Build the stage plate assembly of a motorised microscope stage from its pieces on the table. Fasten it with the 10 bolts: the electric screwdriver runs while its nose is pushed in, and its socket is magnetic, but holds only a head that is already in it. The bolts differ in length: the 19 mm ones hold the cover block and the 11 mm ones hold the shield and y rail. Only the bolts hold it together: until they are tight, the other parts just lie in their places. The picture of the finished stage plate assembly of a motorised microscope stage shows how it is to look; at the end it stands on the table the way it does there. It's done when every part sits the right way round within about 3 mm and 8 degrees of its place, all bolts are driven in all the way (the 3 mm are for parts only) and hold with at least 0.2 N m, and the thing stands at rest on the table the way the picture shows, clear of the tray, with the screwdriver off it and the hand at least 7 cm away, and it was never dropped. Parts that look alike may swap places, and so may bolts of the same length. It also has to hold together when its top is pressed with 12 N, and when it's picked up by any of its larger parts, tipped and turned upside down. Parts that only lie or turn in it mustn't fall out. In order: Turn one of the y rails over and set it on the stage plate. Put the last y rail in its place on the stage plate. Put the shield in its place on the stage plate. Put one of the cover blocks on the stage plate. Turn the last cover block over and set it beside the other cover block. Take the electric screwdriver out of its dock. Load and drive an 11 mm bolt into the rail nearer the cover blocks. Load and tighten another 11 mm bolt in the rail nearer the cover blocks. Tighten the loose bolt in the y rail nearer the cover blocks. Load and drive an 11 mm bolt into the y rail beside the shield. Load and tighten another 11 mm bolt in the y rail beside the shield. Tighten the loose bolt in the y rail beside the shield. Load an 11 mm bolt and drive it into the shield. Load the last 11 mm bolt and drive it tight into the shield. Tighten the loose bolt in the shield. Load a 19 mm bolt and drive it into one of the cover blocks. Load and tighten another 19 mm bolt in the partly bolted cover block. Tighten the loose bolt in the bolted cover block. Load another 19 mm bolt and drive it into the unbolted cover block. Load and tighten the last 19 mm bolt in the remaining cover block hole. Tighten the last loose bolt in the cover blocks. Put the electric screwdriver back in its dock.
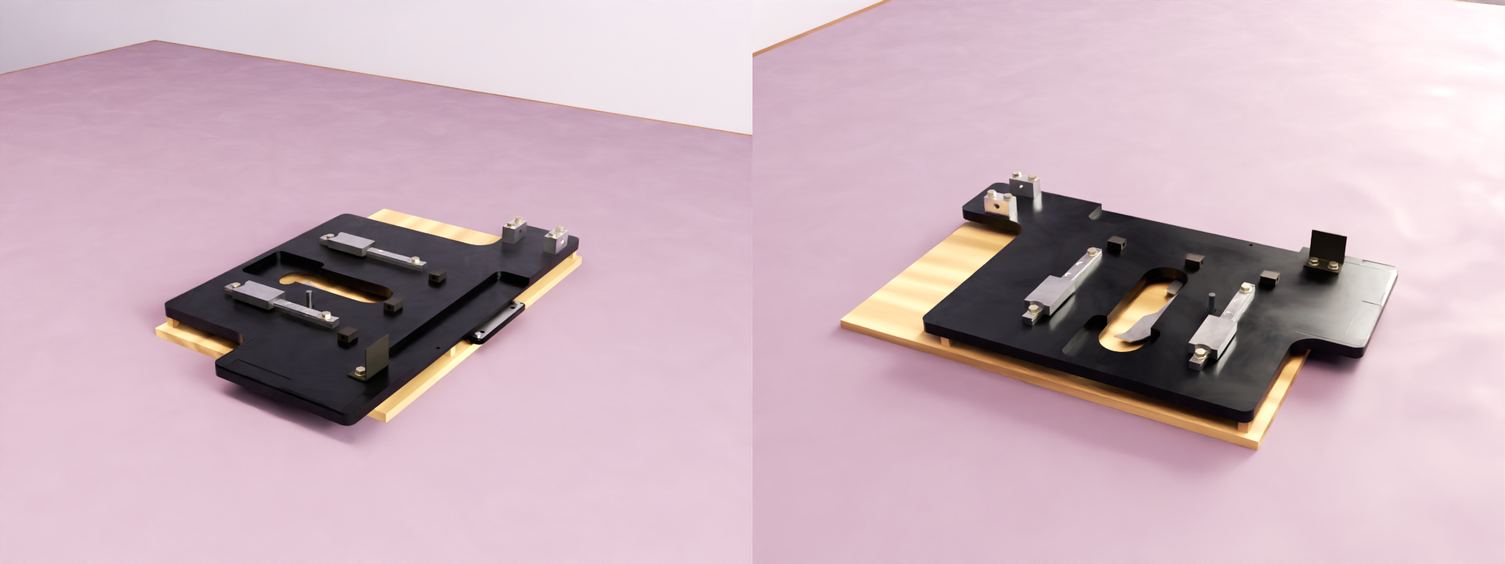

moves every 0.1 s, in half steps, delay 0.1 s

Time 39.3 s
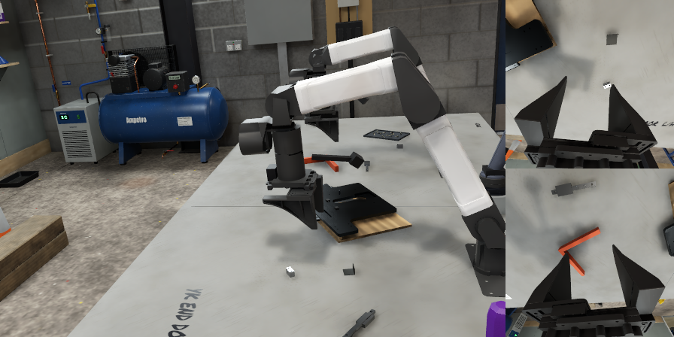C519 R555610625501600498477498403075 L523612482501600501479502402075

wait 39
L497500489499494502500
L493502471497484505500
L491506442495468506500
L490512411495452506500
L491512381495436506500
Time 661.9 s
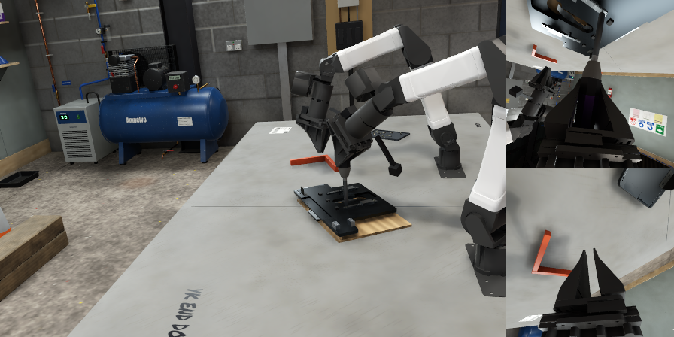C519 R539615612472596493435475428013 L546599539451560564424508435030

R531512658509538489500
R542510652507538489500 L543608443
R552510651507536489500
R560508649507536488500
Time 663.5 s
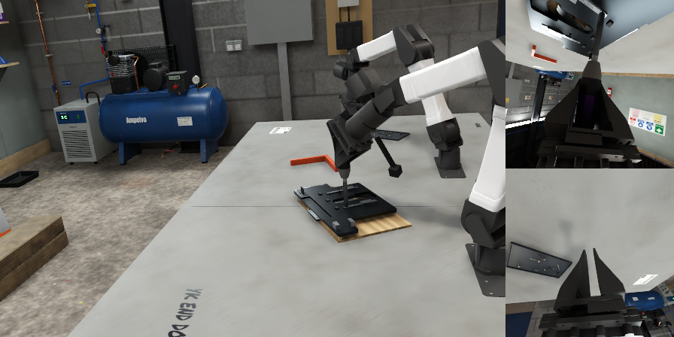C519 R582619691490598517401490497013 L546600539451559564425508434030

R643508572496534487500 L545608442
R647510566494536487500
R648514556494536487500
R648518547494534487500
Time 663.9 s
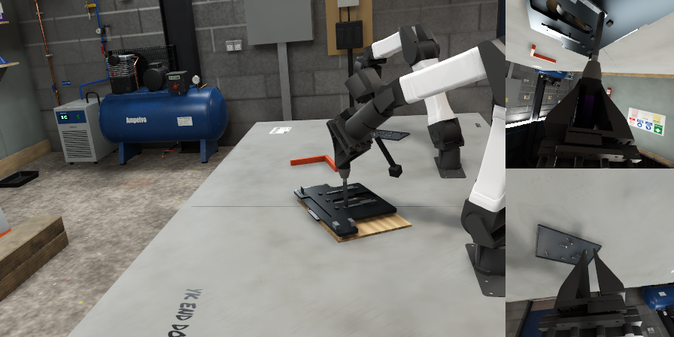C519 R601619701496598518402494516013 L546600539451559564425508434030

R640520543497532489500
R625530533497526490500
R601552518495520491500
R572570503493512492500 L539592451467502474500
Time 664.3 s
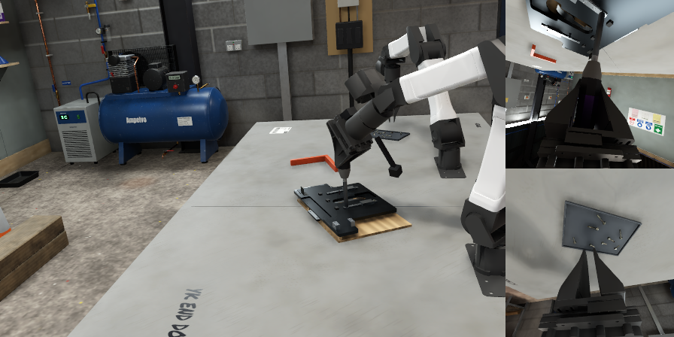C519 R621621707503599516406497533013 L546600539451559564425508434030

R545578497 L524550474481502485500
R525580492 L507508496493502496500
R514568498 L497472509506502505500
R510550505 L489452518511502509500
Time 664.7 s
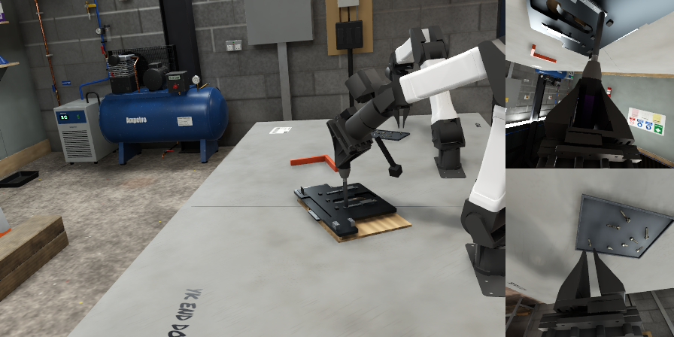C519 R627628706506599513407500538013 L546599539451559564425508434030

R509534508501498498500 L487454519512502511500
R508528506
L489458518
hold
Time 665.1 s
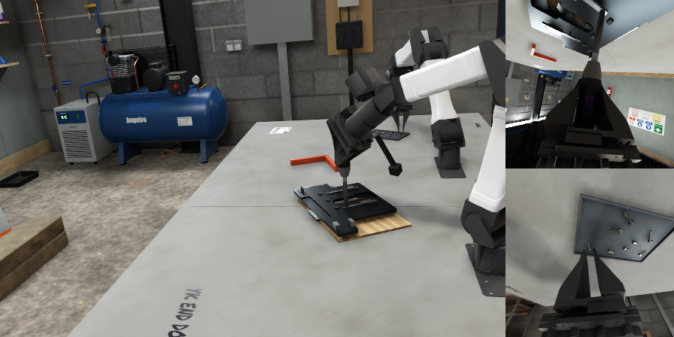C519 R627631707505599515407500537013 L546598539450558564425508434030

hold
hold
hold
hold
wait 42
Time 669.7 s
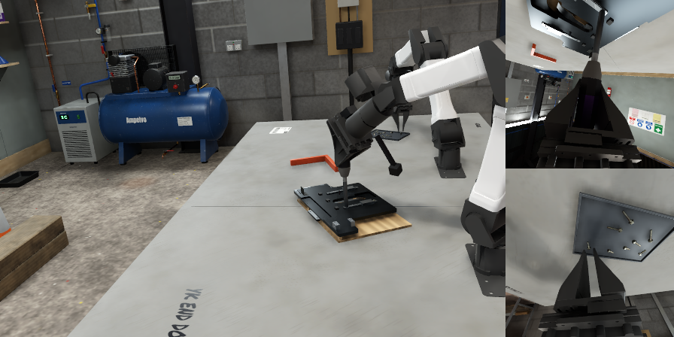C519 R628631707505599515407499537013 L546598539450558564425508434030

hold
hold
hold
hold
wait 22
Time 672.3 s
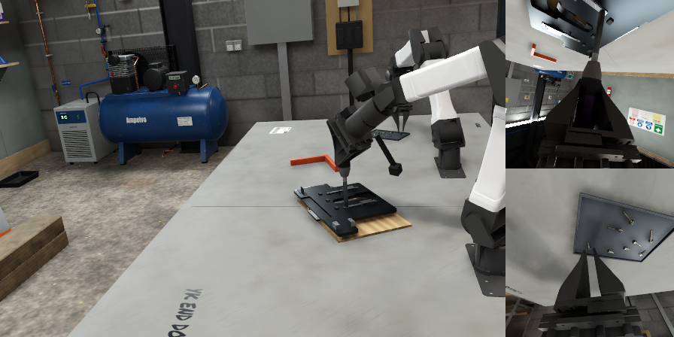C519 R628631707505599515407499537013 L546598539450558564425508434030

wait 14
R503524497496500501500
R499528496495500504500
R499528498
R499530498
R499530498495500504500
R500530500
hold
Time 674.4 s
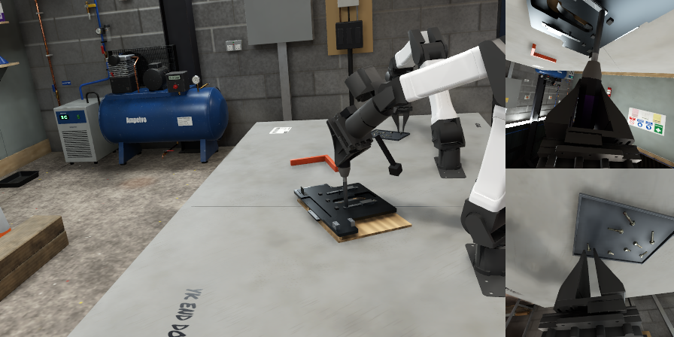C519 R627632708505599515407499537013 L546598539450558564425508434030

hold
hold
hold
hold
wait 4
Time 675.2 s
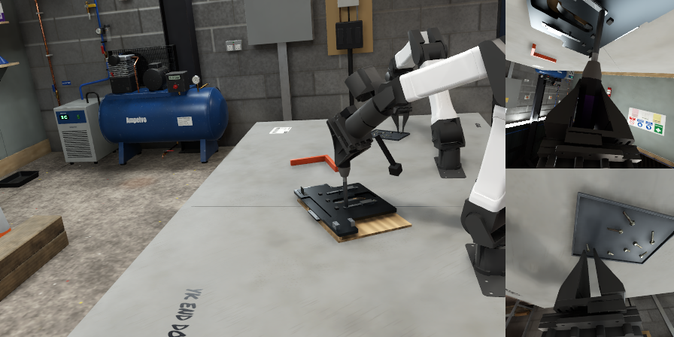C519 R627632708505599515407499537013 L546598539450558564425508434030

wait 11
R503524497496502499500
R506526498495504497500
R506528498496504495500
R508528498
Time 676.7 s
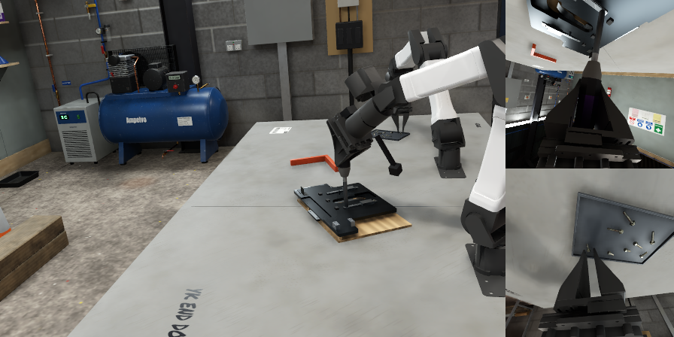C519 R627633708505599515407499537013 L546598539450558564425508434030

R508526498496504495500
hold
hold
hold
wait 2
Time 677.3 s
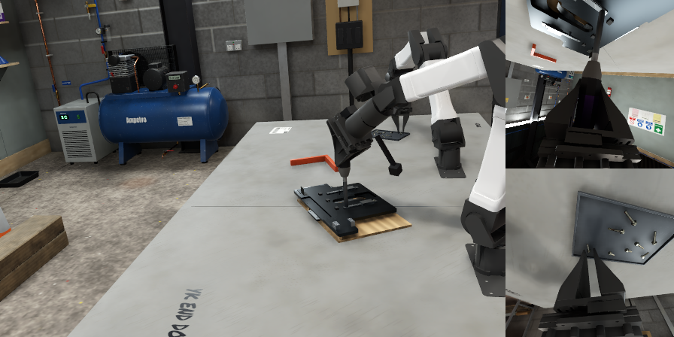C519 R628633708506599515407500538013 L546598539450558564425508434030

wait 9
R505524496
hold
hold
hold
hold
R501522498495502497500
R499520498494500500500
R499522498
R499522498
R499520498494500500496
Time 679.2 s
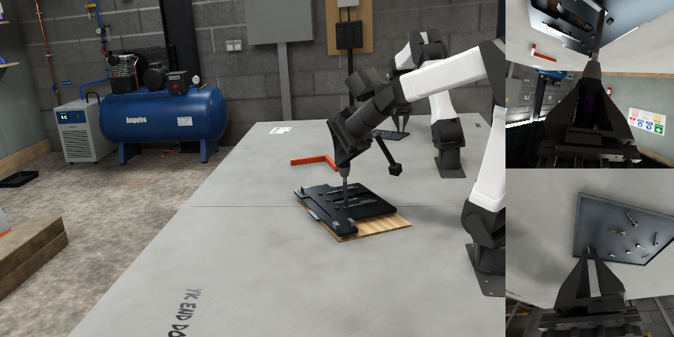C519 R628634708506599514407500538013 L546598539450558564425508434030

hold
R501520498496500499497
hold
hold
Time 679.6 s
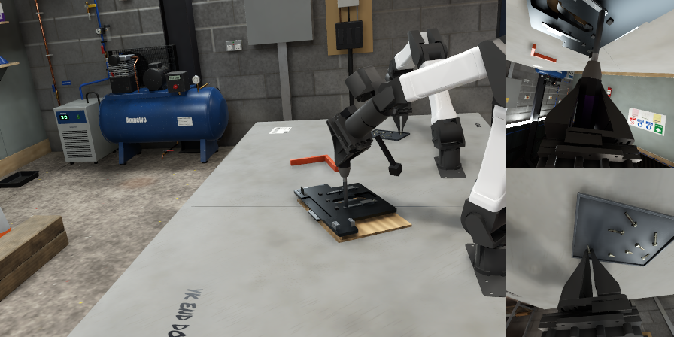C519 R627634708505599514407500537006 L546598539450558564425508434030

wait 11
R502508499496502499500
R501478504502510499500
R502454506506520498500
R505456494503536497500
R505462488501548498500
R506468486501558498500
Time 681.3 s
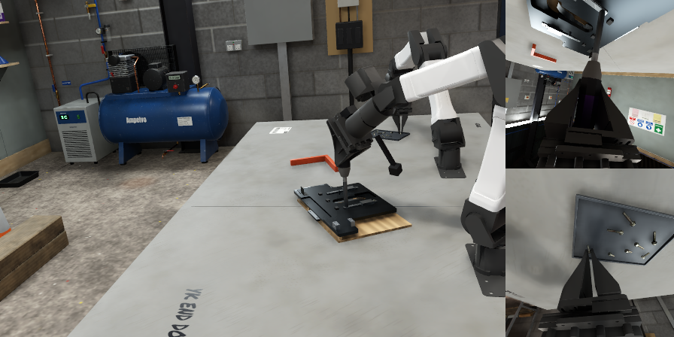C519 R627633708506599513409500541006 L546598539450558564425508434030

R505472488501562498500
R505476490501566498500
R507480489501568496500
R510482491501568496500
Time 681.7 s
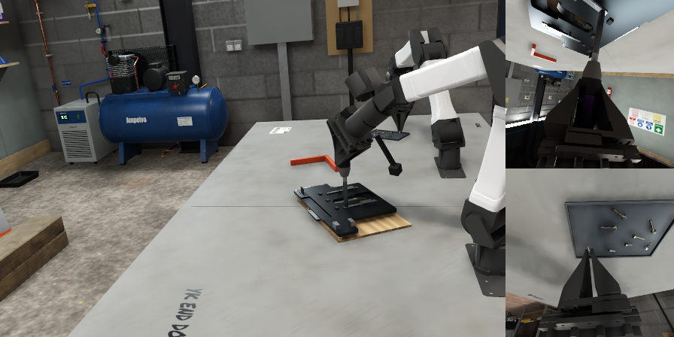C519 R627631707509599511420500561006 L546598539450558564425508434030

R510484491503566495500
R512484492503560495500
R512492492503552495500
R511512495499540496500
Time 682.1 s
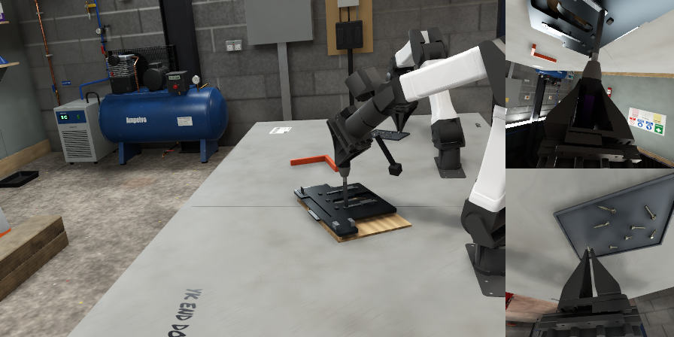C519 R626631707512599508439501579006 L546598539450558564425508434030

R511528497496528495500
R510532497
R509532495
R507532496495508497500
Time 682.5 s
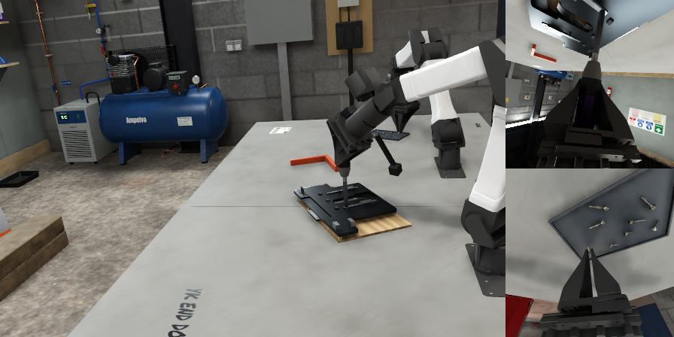C519 R627632707514599506451501587006 L546598539450558564425508434030

R507532496
hold
hold
hold
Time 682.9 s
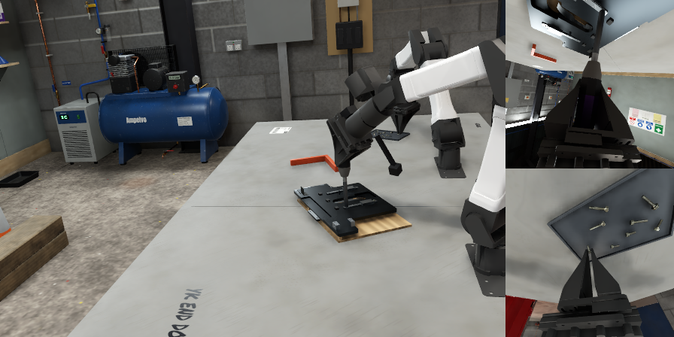C519 R627633706514599506452502588006 L546598539450558564425508434030

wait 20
R505522496
R501522496496502499500
R498522494494500500500
hold
R500524494492500500503
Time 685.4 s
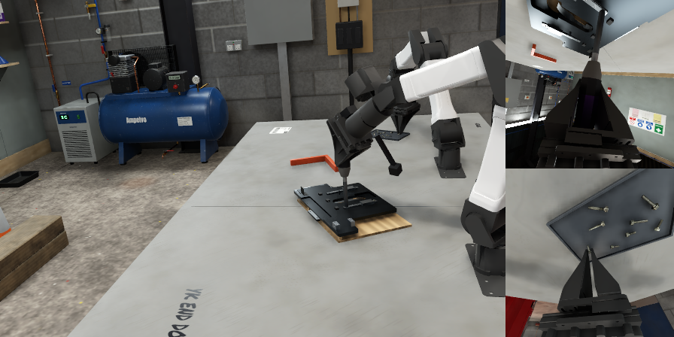C519 R626633706514599506452501588006 L546598539450559564425508434030

hold
R501522496494500500500
hold
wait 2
R501522496494500500505
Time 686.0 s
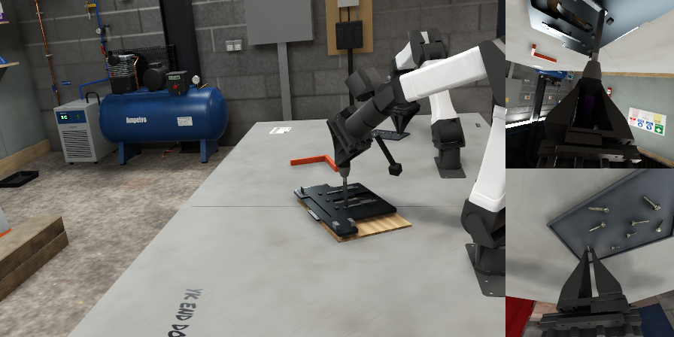C519 R626634706514599505452502588008 L546598539450559564425508434030

hold
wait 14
R496498499498496501500
R490456503503488503500
R486432496503466503497
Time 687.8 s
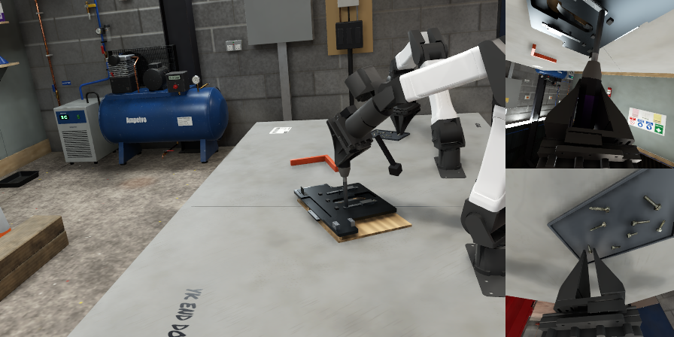C519 R626634706514599505452502588013 L546598539450559564425508434030

R486424481499434504500
R486424469495400504500
R491430455490372503500
R495436449488352502500
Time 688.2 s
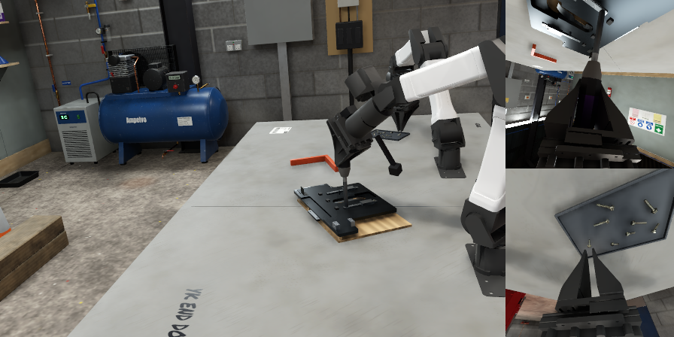C519 R626629705513599506438503579010 L546598539450559564425508434030

R505442453485340500500
R514450456486334502500
R519460461484330503500
R521468473487328504500
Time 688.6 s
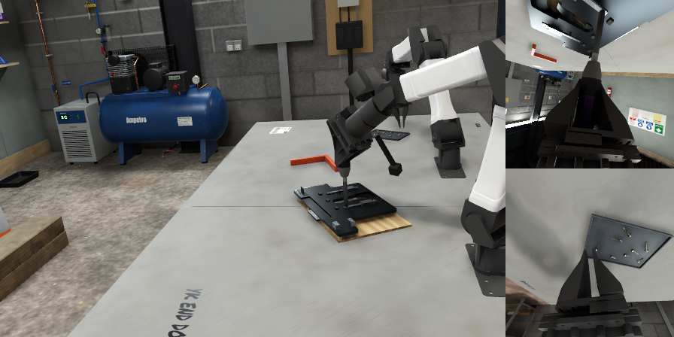C519 R626625698509599504404508528010 L546598539450559564425508434030

R517478488490326503500
R515490500493326504500
R509500510493326504500
R502508520493328506500
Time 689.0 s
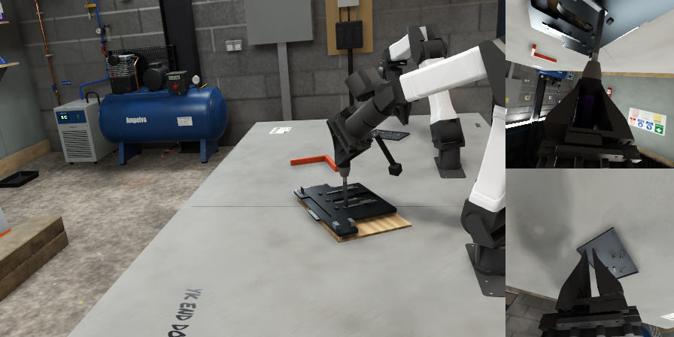C519 R628622696506600504410507458010 L546598539450559564425508435030

R493514533498328507500
R482518539500334508500
R473518542503342510500
R467514541505356509500
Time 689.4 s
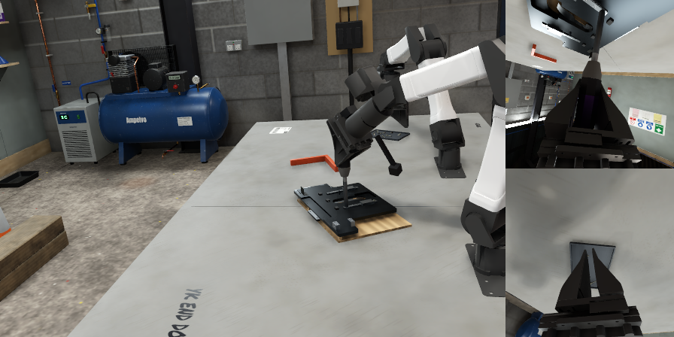C519 R629626697503600500459501409010 L546598539450559564425508435030

R462510539507370510500
R462504532507388510500
R464500527507408508500
R469496522507426508500
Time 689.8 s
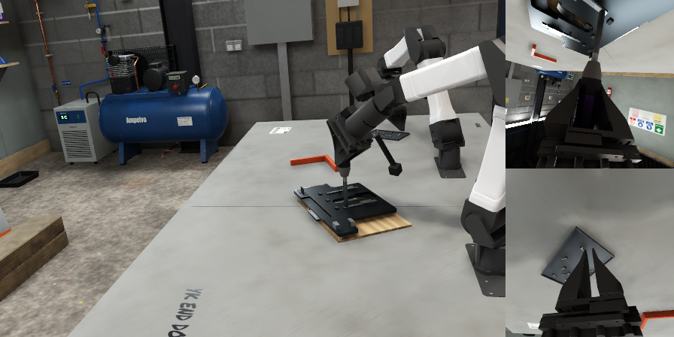C519 R626629701500600499515499401010 L546598539450559564425508435030

R472494519508444506500
R479494513508460506500
hold
hold
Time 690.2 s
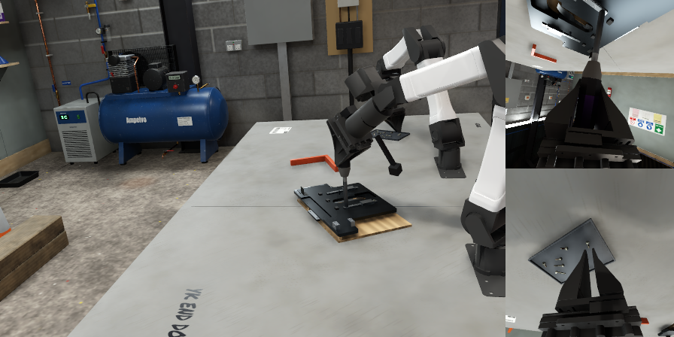C519 R624631703499600498542499409010 L546598539450559564425508435030

hold
R487486506506492505500
R489486503
hold
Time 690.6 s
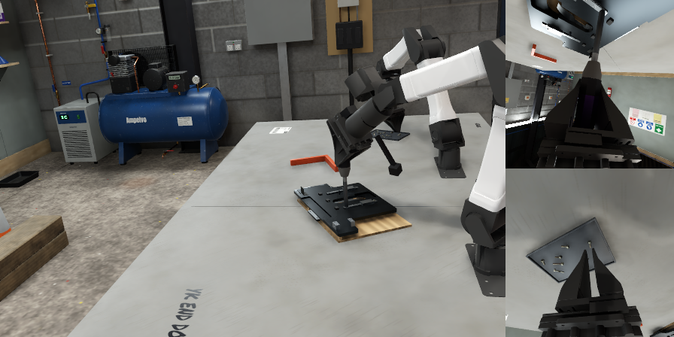C519 R624631703498600499547500412010 L546598539450559564425508435030

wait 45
R494496502503500503500
R501516498499508498500
R507530496496514495500
R511536497496518495500
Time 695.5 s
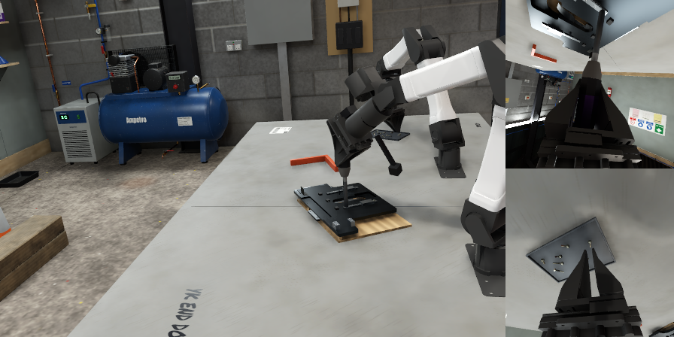C519 R624631703498600499547500412010 L546598539450559564425508435030

R513538494496520495500
R513538494
R511532495496514495500
R509526495496512495500
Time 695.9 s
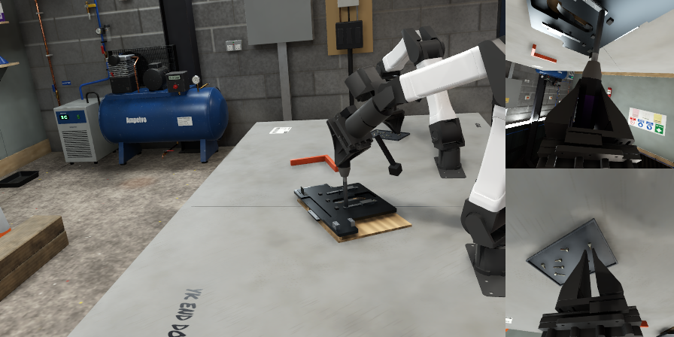C519 R624633703499600498541499409010 L546598539450559564425508435030

hold
hold
hold
hold
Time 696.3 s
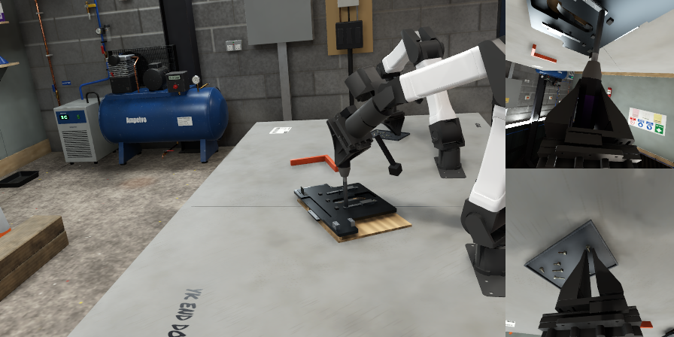C519 R624634703499600498538498408010 L546598539450559564425508435030

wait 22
R503516497497502497500
R501516496496500499500
R501518496
R503520495493500498497
hold
R502520493493500498497
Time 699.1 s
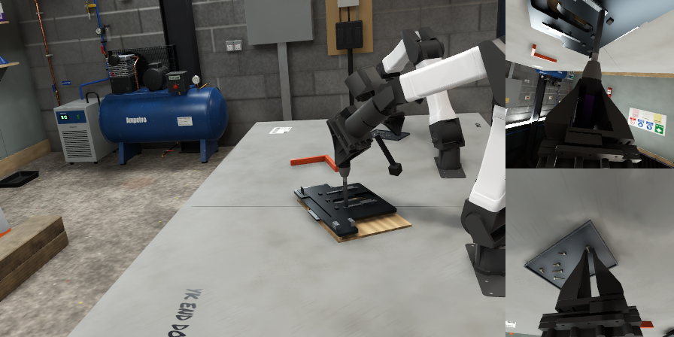C519 R624634703499600498538498407004 L546598539450559564425508435030

hold
hold
hold
hold
R502520493493500498505
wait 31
R502516493 L489456518
R502484499500500500500 L489430518516500510500
R499444502505502503500 L489398518520500511500
R481418491506514507500 L488376531524496510500
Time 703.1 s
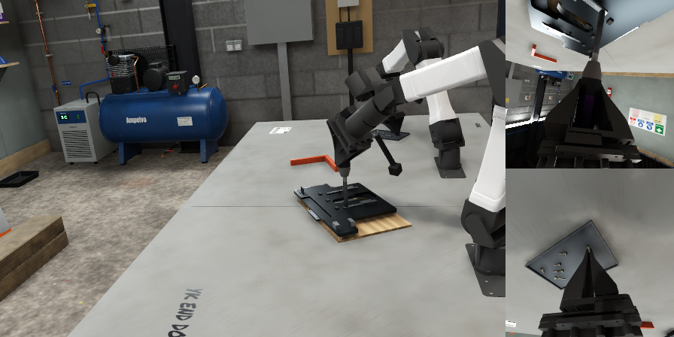C519 R624634703499600498538498407002 L546598539450559564425508435030

R456398472504530513500 L490356549528494510500
R432398439500554521500 L495338581543490510500
R412414401493574525500 L505330607555488509500
R397434372483588528500 L516334623562488504500
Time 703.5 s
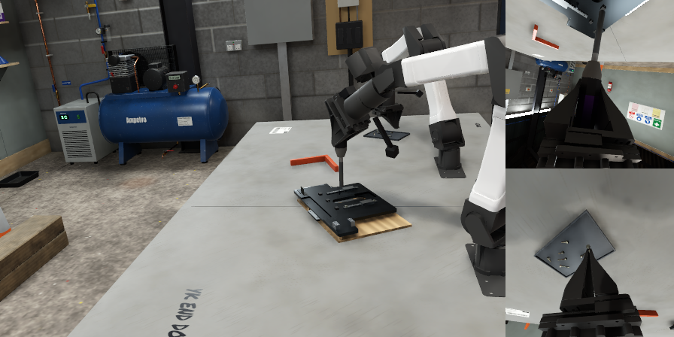C519 R620625700495600500528501404002 L545583544448551568425512434030

R394450356473596529500 L522336627568486498500
R398460349466602527500 L527328625574486496500
R403462350459604525500 L531316622580486495500
R403456352457604523500 L535304617586486493500
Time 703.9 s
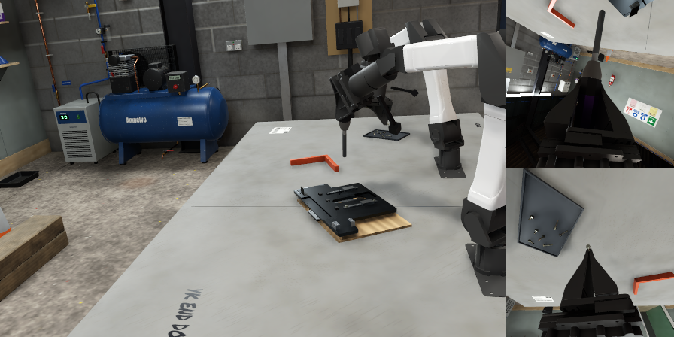C519 R606618685483598497493496400002 L551571559448540576428527436030

R401448352454602520500 L538300612587488491500
R404442349451600519500 L543304602586490487500
R405436345446598516500 L548316590581492486500
R413434342441596513500 L543358581571494485500
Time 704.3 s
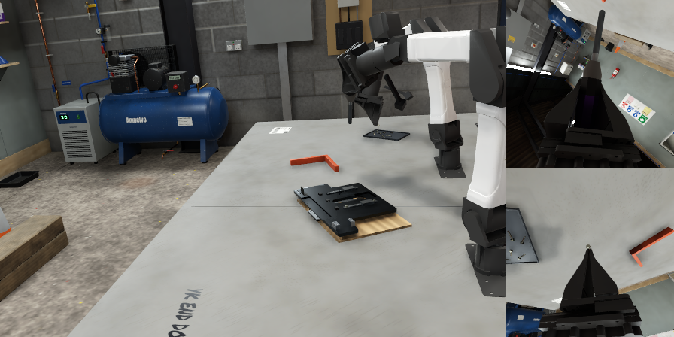C519 R593613668471595491456478413002 L559555573448523582431547444030

R418434345436596509500 L536408573559494487500
R424434345430594504500 L522444565
R429432346425594502500 L508464556536492493500
R433426347422592496500 L500470542
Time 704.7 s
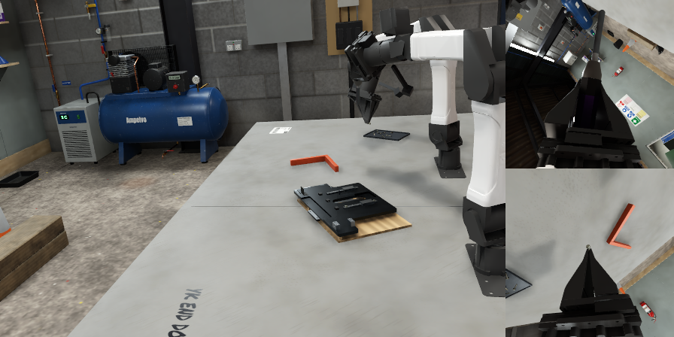C519 R582605649461590482430458442002 L565549583449513585435560453030

R436418350416590492500 L497470530
R442412355412588487500
R449412359411586483500 L496460514
R461416370411580477500
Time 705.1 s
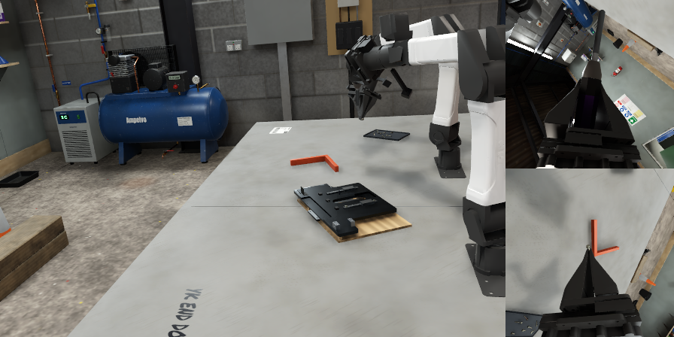C519 R574596630453583470416448485002 L565551586448512585437561453030

R471422381413572474500
R478432400421562474500
R483444417427554474500
R489458430438544475500
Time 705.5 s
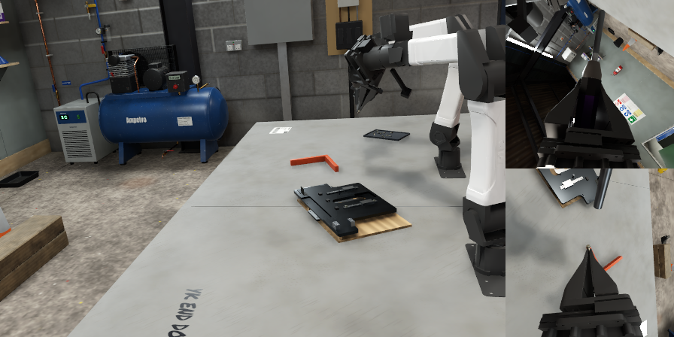C519 R569586615450576458414457526002 L565550586448511585437562453030

R495466443447536478500
R497474455459528481500
R498480465467520487500
R497486476476514490500
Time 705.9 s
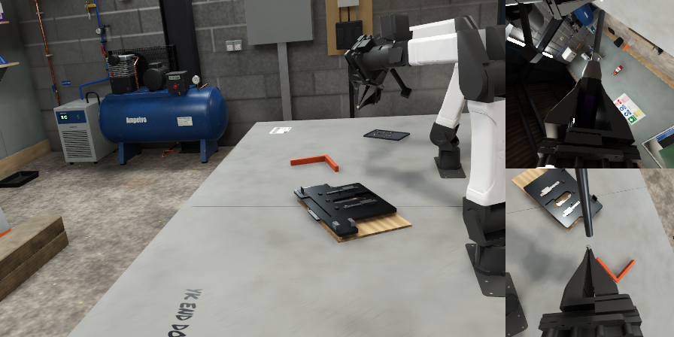C519 R568583608449571451416472546002 L565550586448511585437562453030

hold
hold
hold
hold
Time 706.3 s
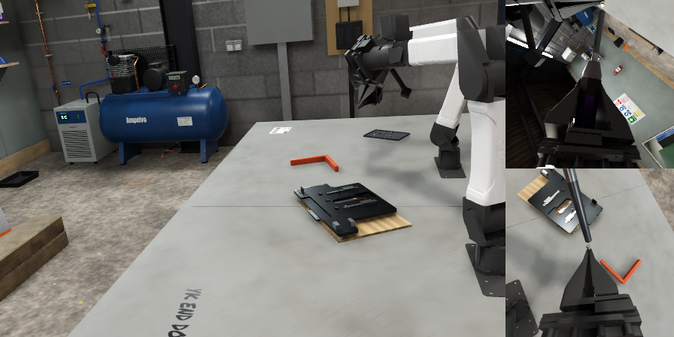C519 R568582607449570449417478552002 L565550586448511585437562453030

R503496489
hold
hold
hold
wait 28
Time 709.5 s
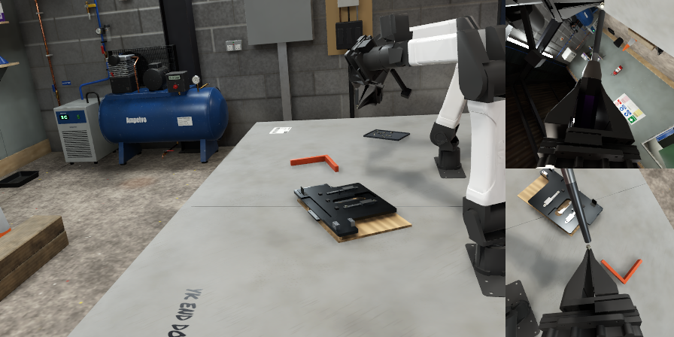C519 R568582607450570449418478552002 L565551586448511585437562453030

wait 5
R495490491495498504500
R486484494498498507500
R482482495
R479482494498496509500
hold
R481482499
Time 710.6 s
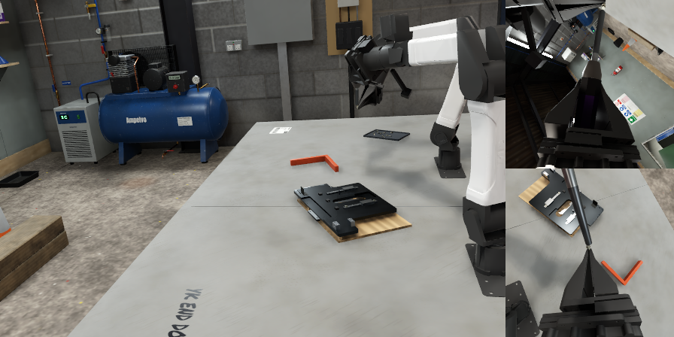C519 R567582606450570449417478551002 L565551586448511585437562453030

hold
R485482500
hold
hold
L498458509
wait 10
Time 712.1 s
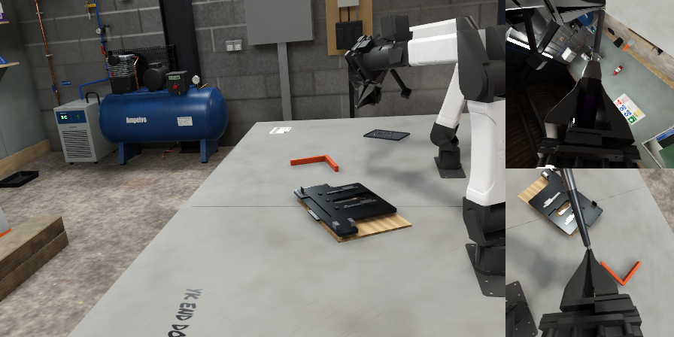C519 R567581606450569449417477551002 L565551586448511585437562453030

hold
hold
hold
hold
hold
hold
hold
hold
hold
hold
hold
L498456509
R493488498498498507500 L499444504522498504500
R497492497500496506500 L499434498521500508500
R499494496 L499432498
hold
L499432498
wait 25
R498490494
R499486490495496506500 L499430498523500506500
R498482488494496508500
R500478487492496509500
R500476485492496509500
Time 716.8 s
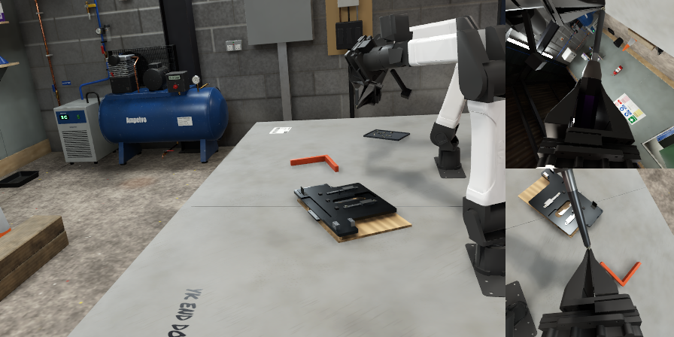C519 R567581606449569448417477550002 L565551586448511584437561453030

R500476485492496509500 L502434499522500504500
L502438501520502504500
R498476488492496509500 L502442501
R498476488 L503444503518502503500
hold
hold
hold
hold
hold
hold
hold
hold
L503444503
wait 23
R500474485492496509500 L503450503
R499464482487494512500 L509470508511504501500
R500446471480490518500 L517504514501508498500
R506406450466484531500 L534572521481516491500
R508382437455480539500 L543612525469520486500
R503416455469486528500 L527556519485514492500
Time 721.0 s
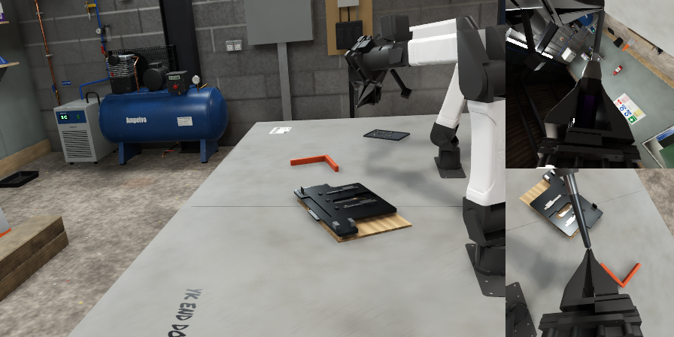C519 R567580606449568447417477550002 L565551586448511585437561453030

R498458480486494515500 L509492510506506498500
R497476489493496511500 L504466505513502500500
R498486492496498507500 L501454502515502502500
L503454503515502502500
